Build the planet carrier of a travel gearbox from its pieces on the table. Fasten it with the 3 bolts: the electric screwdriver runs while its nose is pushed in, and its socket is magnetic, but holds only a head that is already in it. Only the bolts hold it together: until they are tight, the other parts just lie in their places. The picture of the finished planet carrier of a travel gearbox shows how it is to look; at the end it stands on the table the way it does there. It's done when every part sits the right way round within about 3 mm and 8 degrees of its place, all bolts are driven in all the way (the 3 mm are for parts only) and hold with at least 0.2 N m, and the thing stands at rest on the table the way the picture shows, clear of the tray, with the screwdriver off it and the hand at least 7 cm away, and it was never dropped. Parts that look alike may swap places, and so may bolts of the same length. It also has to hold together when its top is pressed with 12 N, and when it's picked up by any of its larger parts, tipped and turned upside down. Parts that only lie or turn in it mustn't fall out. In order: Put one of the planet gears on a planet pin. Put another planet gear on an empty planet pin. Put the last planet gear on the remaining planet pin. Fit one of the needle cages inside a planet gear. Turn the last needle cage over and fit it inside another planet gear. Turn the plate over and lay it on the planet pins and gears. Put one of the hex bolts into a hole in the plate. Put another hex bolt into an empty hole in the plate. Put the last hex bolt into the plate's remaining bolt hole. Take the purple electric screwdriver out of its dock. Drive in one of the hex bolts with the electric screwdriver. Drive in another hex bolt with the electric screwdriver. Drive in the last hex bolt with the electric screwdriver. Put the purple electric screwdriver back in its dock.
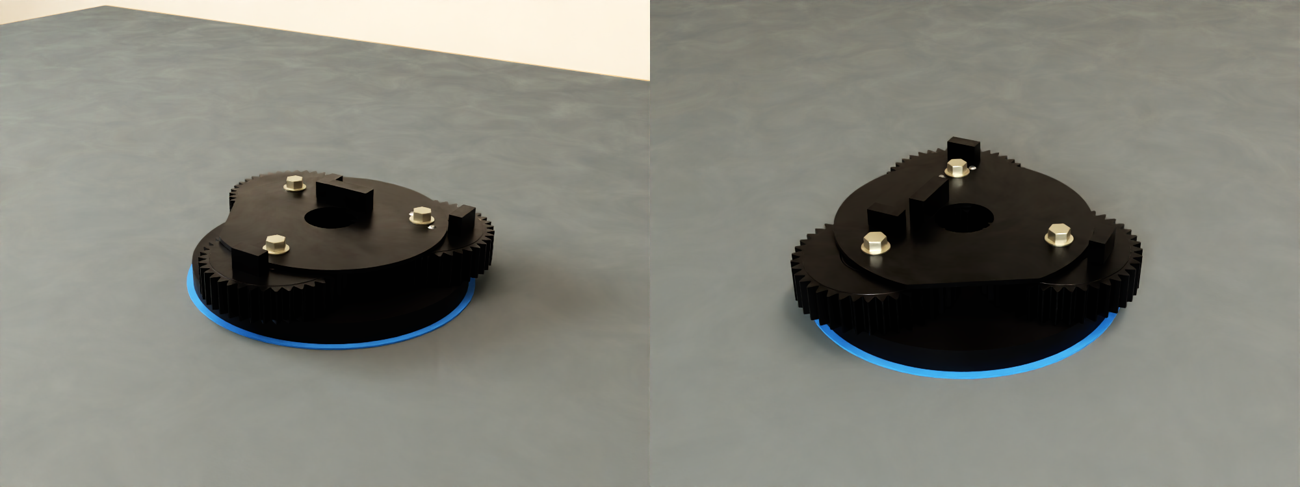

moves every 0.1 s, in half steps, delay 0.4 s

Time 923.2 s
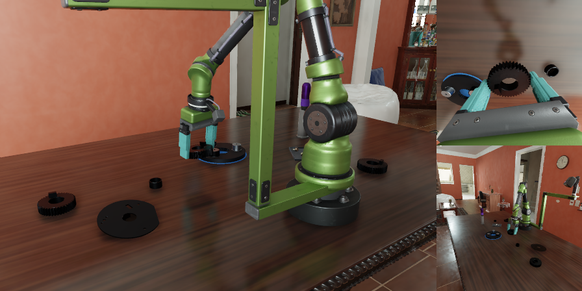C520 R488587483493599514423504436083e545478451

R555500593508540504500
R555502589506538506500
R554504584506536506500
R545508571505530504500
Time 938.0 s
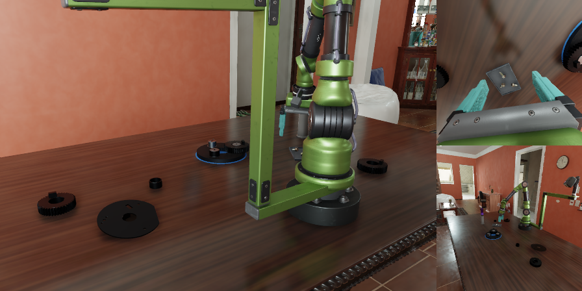C520 R566586509500599514404496528094e562476446

R604504464490520499500
R601506464492518498500e520508530
R595510465493518500500
R578518472494514499500
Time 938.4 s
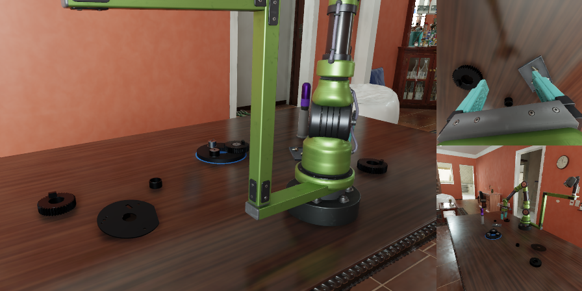C520 R589586501499600508410496543094e565476444

R556524479494510499500e520514540
R529526490496506498500
R509520496
R502510499
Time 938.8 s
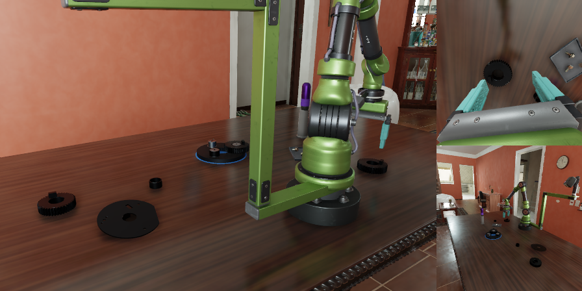C520 R612589493499600502417499556094e571478452

hold
hold
R500500500
hold
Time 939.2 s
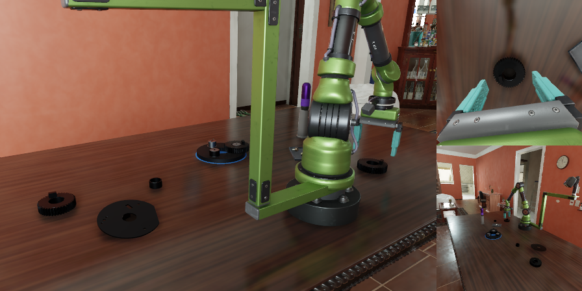C520 R616593491500600500419500558094e573480457

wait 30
R500506500
R500512500
R500524500
R500536500501502502500e510514532
R500542500
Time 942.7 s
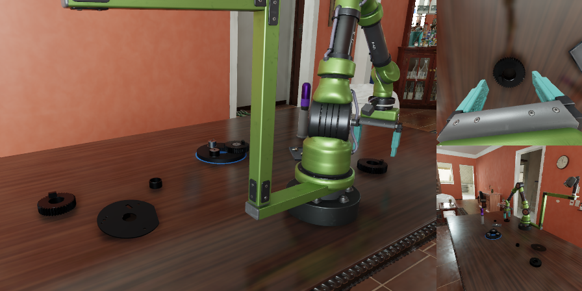C520 R616593491500600500419500558094e573480458

R500540500500500500500
R500534500
R500524500
R500512500
